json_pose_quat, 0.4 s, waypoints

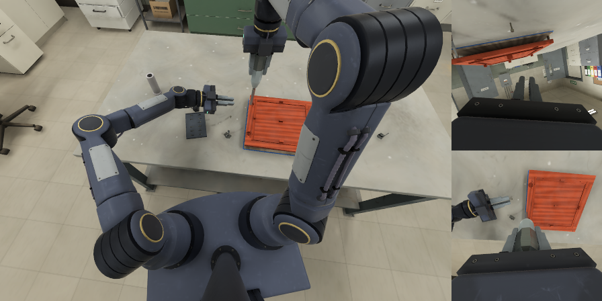R 498 -189 314, 1 0 -100, -14 -99 0, 34. L 562 -117 116, -2 -97 -24, 94 -10 32, 9. Base. Camera 36 -10 690, 45 -7 -89, -16 -99 0
{"right": {"position": [0.498, -0.189, 0.314], "rotation": [0.002, -0.997, 0.071, -0.003], "gripper": 0.034}, "left": {"position": [0.562, -0.117, 0.116], "rotation": [0.498, 0.646, 0.449, -0.363], "gripper": 0.009}, "base": [0.000, 0.000, 0.000]}

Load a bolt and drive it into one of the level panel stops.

{"right": {"position": [0.432, -0.244, 0.312], "rotation": [0.003, -0.989, 0.145, 0.000], "gripper": 0.001}, "left": {"position": [0.564, -0.122, 0.107], "rotation": [0.460, 0.781, 0.359, -0.221], "gripper": 0.012}}
